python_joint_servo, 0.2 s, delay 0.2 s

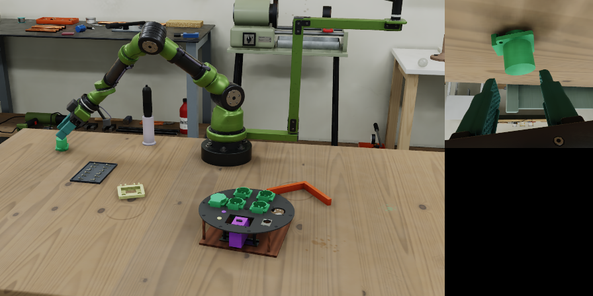R joints 53 47 -49 108 -52 -42 78, 27 -563 829, 15 -70 -70, 94 32 -12, 48. Camera 1726 242 1466, -92 -14 -36, -15 99 1
arm.servo_j([0.929, 0.823, -0.856, 1.881, -0.910, -0.730, 1.354])
arm.gripper.move(0.048)

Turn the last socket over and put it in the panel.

arm.servo_j([0.930, 0.834, -0.852, 1.882, -0.885, -0.731, 1.338])
